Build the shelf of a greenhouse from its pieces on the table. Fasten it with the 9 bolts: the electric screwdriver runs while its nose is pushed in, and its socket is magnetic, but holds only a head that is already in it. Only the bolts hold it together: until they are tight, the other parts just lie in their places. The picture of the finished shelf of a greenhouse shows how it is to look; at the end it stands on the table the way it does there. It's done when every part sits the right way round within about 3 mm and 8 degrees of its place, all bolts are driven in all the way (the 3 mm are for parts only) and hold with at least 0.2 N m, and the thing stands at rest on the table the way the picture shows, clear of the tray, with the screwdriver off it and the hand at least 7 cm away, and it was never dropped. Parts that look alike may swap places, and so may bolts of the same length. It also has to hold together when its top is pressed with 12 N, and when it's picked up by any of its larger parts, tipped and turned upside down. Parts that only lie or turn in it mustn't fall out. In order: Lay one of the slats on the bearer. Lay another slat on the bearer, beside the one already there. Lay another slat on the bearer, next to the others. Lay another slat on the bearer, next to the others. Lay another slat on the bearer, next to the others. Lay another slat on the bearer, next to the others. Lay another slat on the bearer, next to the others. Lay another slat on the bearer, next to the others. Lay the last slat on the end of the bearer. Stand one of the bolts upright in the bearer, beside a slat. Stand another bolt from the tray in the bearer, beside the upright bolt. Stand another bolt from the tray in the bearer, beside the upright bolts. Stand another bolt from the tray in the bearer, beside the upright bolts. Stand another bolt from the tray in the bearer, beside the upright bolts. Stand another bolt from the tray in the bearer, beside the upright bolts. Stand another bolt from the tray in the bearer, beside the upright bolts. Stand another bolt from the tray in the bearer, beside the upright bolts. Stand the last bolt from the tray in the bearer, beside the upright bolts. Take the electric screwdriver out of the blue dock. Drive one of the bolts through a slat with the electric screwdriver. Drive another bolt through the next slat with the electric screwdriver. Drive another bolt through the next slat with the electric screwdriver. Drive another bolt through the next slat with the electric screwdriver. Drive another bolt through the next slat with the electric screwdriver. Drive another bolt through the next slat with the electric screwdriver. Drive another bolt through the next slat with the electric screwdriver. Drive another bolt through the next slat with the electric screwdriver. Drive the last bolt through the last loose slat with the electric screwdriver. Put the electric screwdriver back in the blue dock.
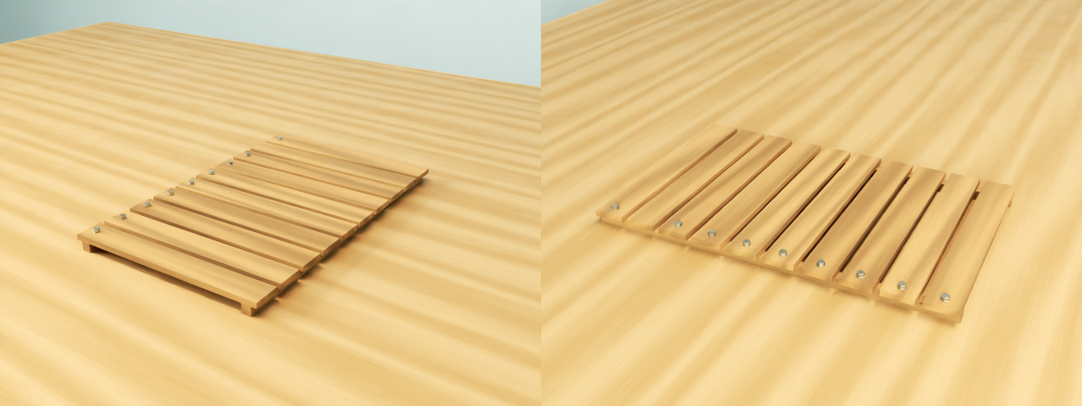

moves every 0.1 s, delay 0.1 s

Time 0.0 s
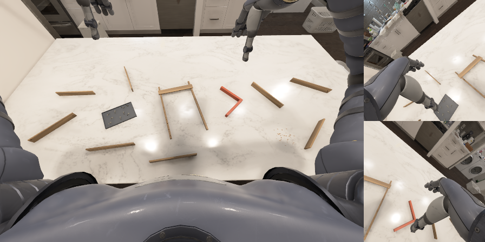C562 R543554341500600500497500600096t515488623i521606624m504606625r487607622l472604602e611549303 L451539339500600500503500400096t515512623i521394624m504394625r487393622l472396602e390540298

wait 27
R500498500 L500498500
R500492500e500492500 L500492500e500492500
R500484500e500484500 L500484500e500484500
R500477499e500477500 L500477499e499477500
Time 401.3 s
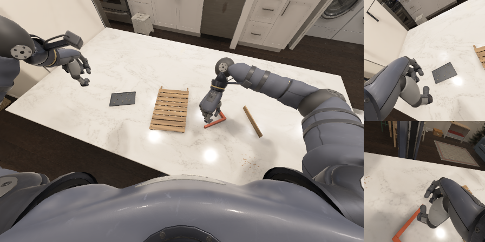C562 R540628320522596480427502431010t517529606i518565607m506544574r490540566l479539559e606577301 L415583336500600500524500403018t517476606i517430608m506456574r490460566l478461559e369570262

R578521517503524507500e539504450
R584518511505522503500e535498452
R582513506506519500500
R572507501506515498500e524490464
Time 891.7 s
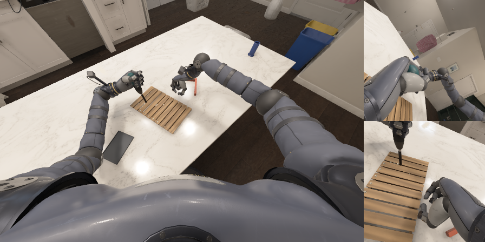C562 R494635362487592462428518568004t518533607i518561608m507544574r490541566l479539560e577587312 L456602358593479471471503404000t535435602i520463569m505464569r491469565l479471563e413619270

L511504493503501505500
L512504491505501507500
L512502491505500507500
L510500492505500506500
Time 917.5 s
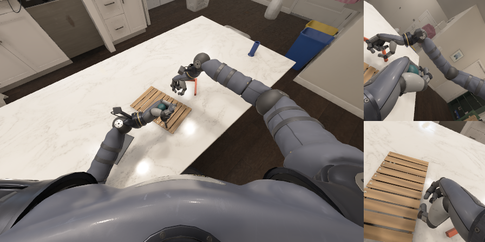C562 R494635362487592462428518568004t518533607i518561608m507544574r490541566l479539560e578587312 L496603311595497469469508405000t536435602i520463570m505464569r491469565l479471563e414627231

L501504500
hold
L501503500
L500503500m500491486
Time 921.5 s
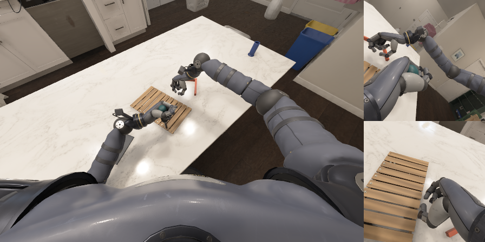C562 R494635362487592462428518568004t518533607i518561608m506544574r490541566l479539560e577587312 L497605311595499469469509405000t536435602i520463569m505464569r491469565l479471563e413626231

hold
hold
hold
hold
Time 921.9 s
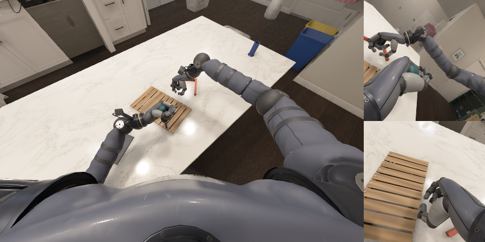C562 R494635362487592462428518568004t518533607i518561608m506544574r490541566l479539560e577587312 L497605311595499469469508405000t536435602i520463569m505464569r491469565l479471563e412626231

hold
hold
Lr499489488
hold
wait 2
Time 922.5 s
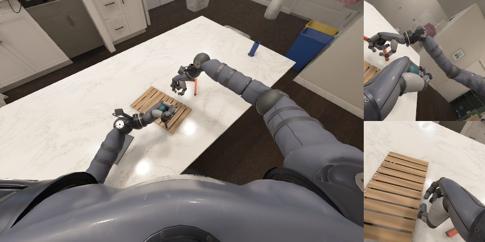C562 R494635362487592462428518568004t518533607i518561608m507544574r490541566l479539560e577587312 L497605311595499469469508405000t536435602i520463569m505464569r491469565l479471563e412626231

hold
hold
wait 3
L499503501498500497500
L494501505496500494500
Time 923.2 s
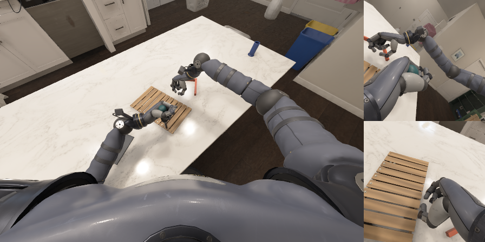C562 R494635362487592462428518568004t518533607i518561608m507544574r490541566l479539560e577587312 L497605311595499469469508405000t536435602i520463569m505464569r491469565l479471563e412626231

L488498510493500491500
L483497515490500488500
L479499518488500485500
L477501519488500484500t499495497
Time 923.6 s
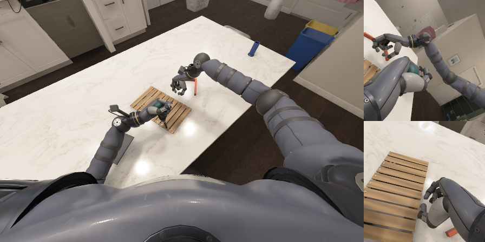C562 R494635362487592462428518568004t518533607i518561608m506544574r490541566l479539560e577587312 L491602315594484470470503405000t536435602i520463569m505464569r491469565l479471563e413626232

L477503519488500485500
L480505517489500487500
L484505513491500489500
L490503507495500493500l499489483
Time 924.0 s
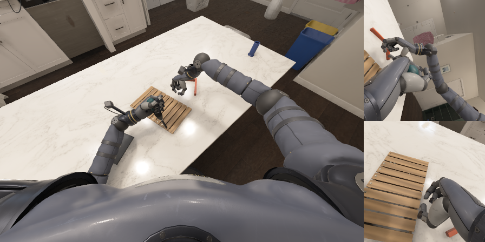C562 R494635362487592462428518568004t518533607i518561608m507544574r490541566l479539560e577587312 L482602323589462474470493405000t536435602i520463569m505464569r491469565l479471563e416628234

L495500503
L499499501r498489489
L500498500
L500497499
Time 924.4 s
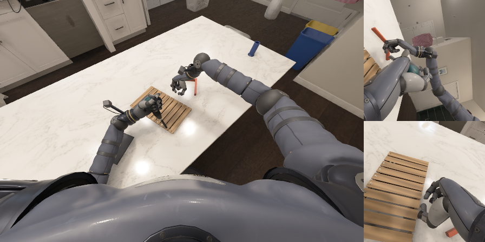C562 R494635362487592462428518568004t518533607i518561608m506544574r490541566l479539560e577587312 L480601324587458475469492405000t536435602i520463569m505464569r491469565l478471563e417628234

L500495499
L499494500
L497495502t498494497
L492495508501500502500
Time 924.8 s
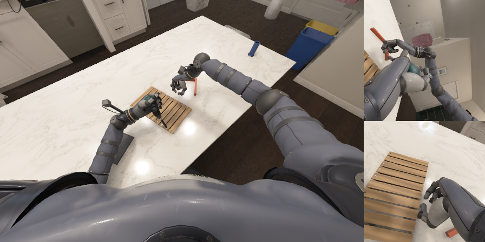C562 R494635362487592462428518568004t518533607i518561608m506544574r490541566l479539560e577587312 L480599324587457475469492405000t536435602i520463569m505464569r491469565l478471563e417628234

L487495514503500503500
L480495520504500504500
L474497525505500506500r499489489
L469497530506500507500
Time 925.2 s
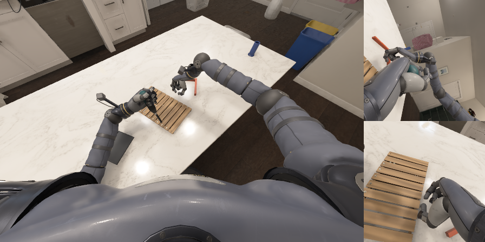C562 R494635362487592462428518568004t518533607i518561608m507544574r490541566l479539560e577587312 L473598330589462474469495405000t536435602i520463569m505464569r491469565l478471563e414627240

L467498533506500507500
L467499534506500507500l500488484
L468500533506499507500
L474500526505499506500
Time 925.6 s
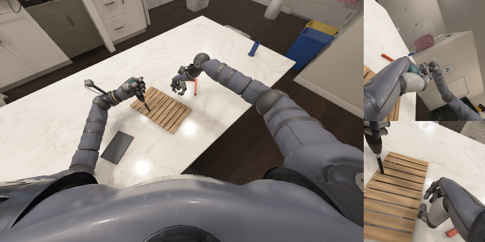C562 R494635362487592462428518568004t518533607i518561608m507544574r490541566l479539560e578587312 L459598344592473471470500405000t536435602i520463569m505464569r491469565l479471563e409622254

L482501518504500505500t497494496
L490502511
L495502505
L498501502
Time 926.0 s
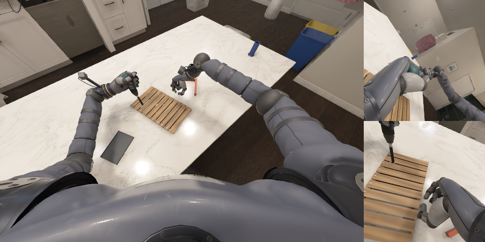C562 R494635362487592462428518568004t518533607i518561608m507544574r490541566l479539560e578587311 L452599352593479470470503405000t535435602i520463569m505464569r491469565l479471563e406618264

Lt498494496r499489489
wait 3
L501499499501500501500
hold
hold
L500500500
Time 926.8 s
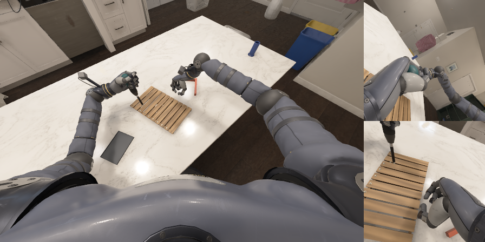C562 R494635362487592462428518568004t518533607i518561608m506544574r490541566l479539560e578587312 L452599352593480470470503405000t535435602i520463569m505464569r491469565l479471563e406618264

hold
hold
hold
Ll499489484
hold
hold
hold
Lt499495497
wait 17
Lt498494497
hold
hold
hold
Ll500488484
hold
hold
hold
hold
hold
hold
hold
hold
L501500499
L501501499
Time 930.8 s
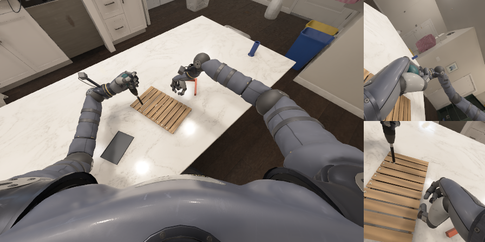C562 R494635362487592462428518568004t518533607i518561608m506544574r490541566l479539560e578587312 L452600352593480470470503405000t536435602i520463569m505464569r491469565l479470563e407618264

L501501500
Ll499489484
Lt497494496
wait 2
L500500499t498494496
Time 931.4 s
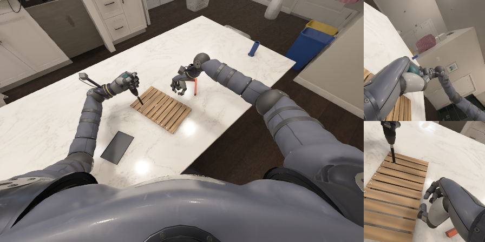C562 R494635362487592462428518568004t518533607i518561608m507544574r490541566l479539560e578587312 L452600352593480470470503405000t535435602i520463569m505464569r491469565l478471563e407618264

L501501499
L501503499
L502503499
L502504499
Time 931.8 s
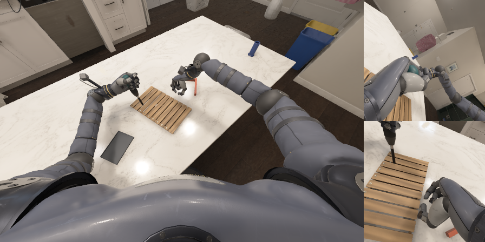C562 R494635362487592462428518568004t518533607i518561608m507544574r490541566l479539560e578587312 L452601352593480470470503405000t535435602i520463569m505464569r491469565l478471563e407618264

L503506498
L503507498
L503508499499500500500
L501508500498500499500
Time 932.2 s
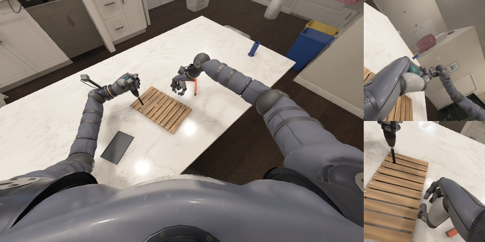C562 R494635362487592462428518568004t518533607i518561608m506544574r490541566l479539560e577587312 L453602352594481470470504405000t535435602i520463569m505464569r491469565l478471563e407619264

L498506501497500497500
hold
L503505499499500500500e499500497
L508505496502500503500
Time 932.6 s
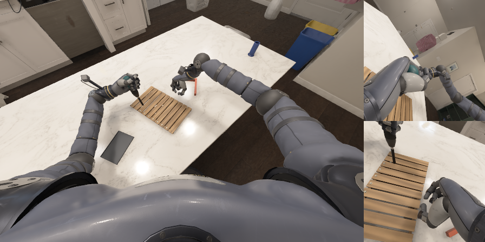C562 R494635362487592462428518568004t518533607i518561608m506544574r490541566l479539560e577587312 L453602352593481470470503405000t535435602i520463569m505464569r491469565l479471563e407619264

L511504493504500506500t499494496
L512503492505500507500
L512501492505500507500
L509499494504500506500
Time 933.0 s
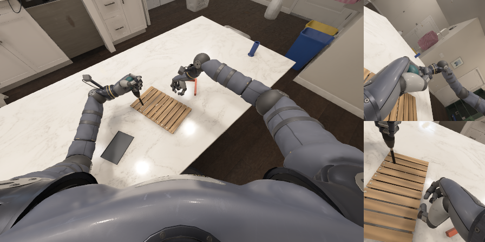C562 R494635362487592462428518568004t518533607i518561608m507544574r490541566l479539560e577587312 L458603348595494469470507405000t536435602i520463569m505464569r491469565l478471563e405618261

L504495497
L500490499
L499490499
L502492497t498494497
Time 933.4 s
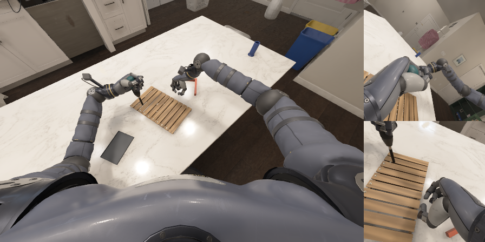C562 R494635362487592462428518568004t518533607i518561608m507544574r490541566l479539560e577587312 L459601347595497469469508405000t536435602i520463569m505464569r491469565l478471563e405618261

L506493494
L512493489
L519494482
L526496476t498494496
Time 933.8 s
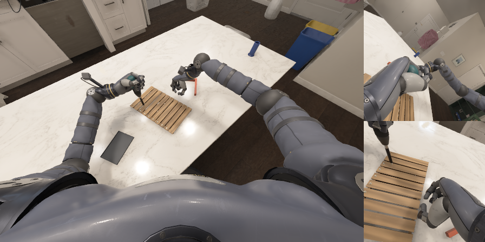C562 R494635362487592462428518568004t518533607i518561608m506544574r490541566l479539560e578587311 L464598343595496469469508405000t536435602i520463569m505464569r491469565l478471563e404619257

L530497472
L533497470l500488484
L534498468e502506477
L535499466
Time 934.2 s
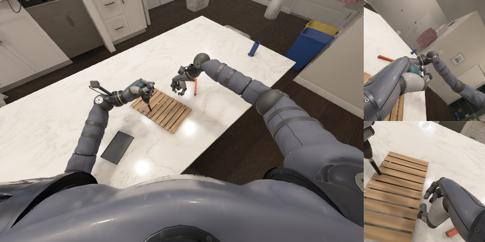C562 R494635362487592462428518568004t518533607i518561608m506544574r490541566l479539560e577587312 L477597331595496469469508405000t536435602i520463569m505464569r491469565l479470563e406622247

L535499465
L534499465
L533500467
L531500470
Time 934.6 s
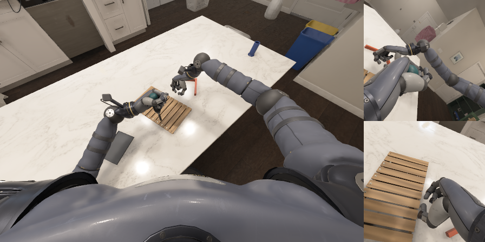C562 R494635362487592462428518568004t518533607i518561608m506544574r490541566l479539560e577587312 L490597318595496469469508405000t536435602i520463569m505464569r491469565l479470563e408624240

L527500474
L522501479
L515502486
L508502492
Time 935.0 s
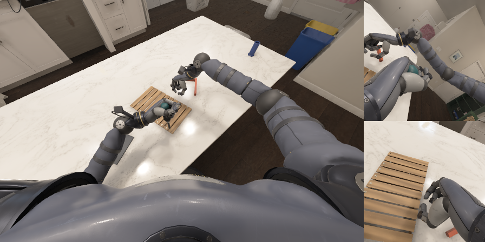C562 R494635362487592462428518568004t518533607i518561608m506544574r490541566l479539560e577587312 L502598308595496469470508405000t536435602i520463569m505464569r491469565l479470563e411626232

L503502497
hold
L500501500l499489484
hold
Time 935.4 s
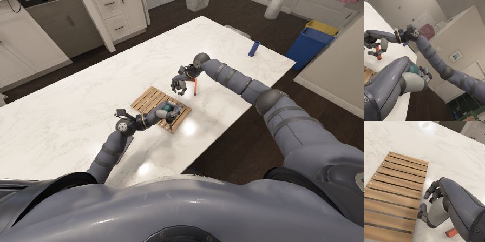C562 R494635362487592462428518568004t518533607i518561608m506544574r490541566l479539560e577587312 L502598307595496469469508405000t536435602i520463569m505464569r491469565l479470563e412626231

hold
hold
hold
hold
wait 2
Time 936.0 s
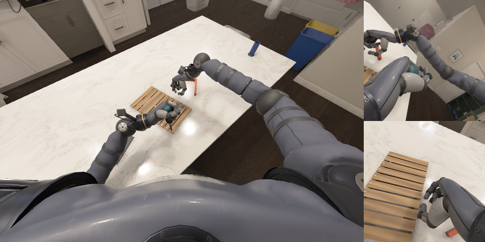C562 R494635362487592462428518568004t518533607i518561608m506544574r490541566l479539560e577587312 L502599307595496469469508405000t536435602i520463569m505464569r491469565l479471563e412626231

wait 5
Lt497494497
hold
hold
Lt498494496
L500502500
L500504500
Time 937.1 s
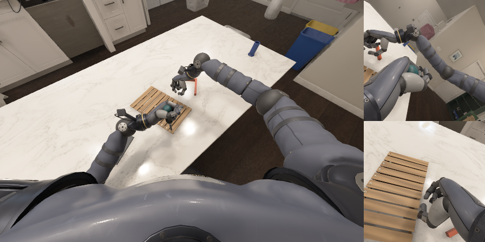C562 R494635362487592462428518568004t518533607i518561608m506544574r490541566l479539560e577587312 L502599307595496469469508405000t535435602i520463569m505464569r491469565l478471563e412626231

hold
hold
hold
hold
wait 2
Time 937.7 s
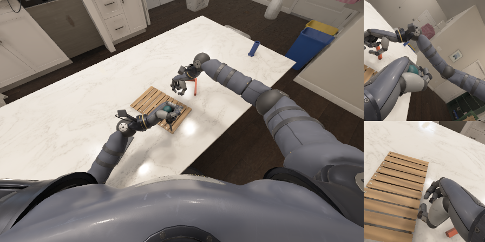C562 R494635362487592462428518568004t518533607i518561608m507544574r490541566l479539560e577587312 L502600307595496469469508405000t535435602i520463569m505464569r491469565l478471563e412626231

hold
L499500500
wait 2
L500499499
hold
L500501499t499494496
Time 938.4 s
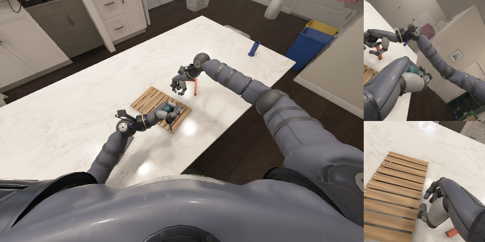C562 R494635362487592462428518568004t518533607i518561608m507544574r490541566l479539560e577587312 L502600307595496469469508405000t535435602i520463569m505464569r491469565l478471563e412626231

L500503500
L500503500
L500502500
L500503500
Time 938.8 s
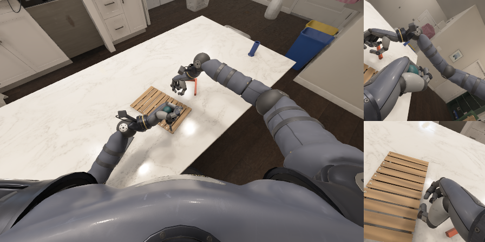C562 R494635362487592462428518568004t518533607i518561608m506544574r490541566l479539560e577587312 L502601307595496469469508405000t536435602i520463569m505464569r491469565l478471563e412626230

L500503500
L500502499
L501502499
L501503499
